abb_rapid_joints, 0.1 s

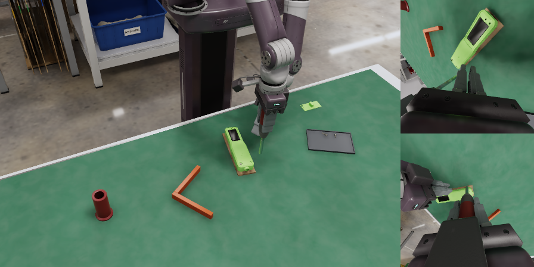R joints -3 31 45 61 -1 43 -72, 515 -165 945, -1 -1 -100, 97 -24 -1, 32. L joints -32 46 46 71 129 24 -79, 449 -132 845, 27 -53 -80, -18 79 -59, 10. Torso joints 782. Base. Camera 1157 -686 1682, -64 32 -69, 44 90 1
T_ROB_R: MoveAbsJ [-3.4,31.2,45.1,60.9,-1.2,42.9,-72.4], vmax, fine, tool0;
T_ROB_R: g_MoveTo 32.1;
T_ROB_L: MoveAbsJ [-31.6,46.1,46.3,70.7,129.4,23.9,-79.2], vmax, fine, tool0;
T_ROB_L: g_MoveTo 10.0;
Set_torso [782.3];
Set_base [0.0,0.0,0.0];

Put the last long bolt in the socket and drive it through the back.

T_ROB_R: MoveAbsJ [-3.5,31.1,45.1,61.0,-1.2,43.0,-72.4], vmax, fine, tool0;
T_ROB_R: g_MoveTo 22.3;
T_ROB_L: MoveAbsJ [-29.7,47.3,45.2,69.2,119.7,25.8,-85.2], vmax, fine, tool0;
Set_base [0.0,0.2,0.0];
